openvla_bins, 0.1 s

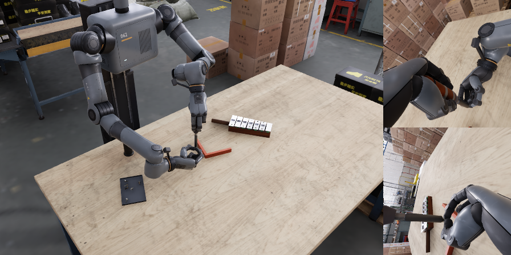R 18 90 1399, 39 -61 69, 83 56 3, 0, tips 18 40 107, 24 53 108, 6 44 66, -13 42 59. L 14 -8 1319, 0 78 62, -14 -62 78, 21, tips 17 -27 123, 25 -63 125, 6 -65 124, -14 -43 56. Base. Camera 991, -1 -81 -59

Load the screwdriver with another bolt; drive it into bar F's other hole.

128 128 128 128 128 128 0 128 128 128 128 128 128 128 128 128 128 128 128 128 128 128 128 128 128 16 128 128 128 128 128 128 128 128 128 128 128 128 128 128 128
